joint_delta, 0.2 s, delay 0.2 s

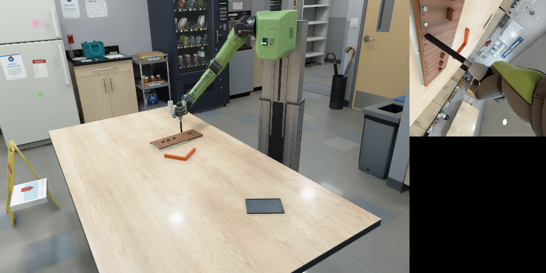R joints -19 42 50 62 -50, 370 -513 161, 92 -38 -4, 38 92 -2, 0, tips 35 64 102, 20 38 68, 6 37 67, -9 34 61. Torso joints 861. Base. Camera 1715 704 778, -75 -54 -40, -57 82 -4

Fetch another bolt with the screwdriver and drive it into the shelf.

R501499498499500500t500501499i501507491m499509490r499510492 B500500500
